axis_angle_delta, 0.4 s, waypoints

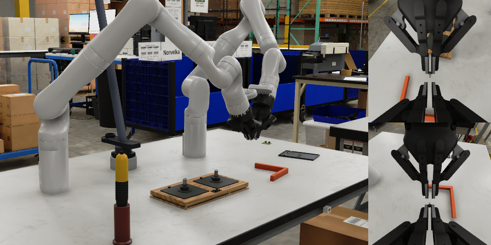R 406 236 920, -18 64 -74, 96 27 0, 5. L 391 294 914, 15 -57 -81, -97 -26 0, 8. Camera 1469 -1156 1275, -69 70 -18, 71 71 1

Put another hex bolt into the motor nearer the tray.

right position: 0.2 -3.0 0.9; rotation: 0.02 -0.65 0.76 25.5; gripper: 0.0
left position: -0.8 7.2 -0.3; rotation: 0.71 -0.25 -0.66 9.0; gripper: 0.9
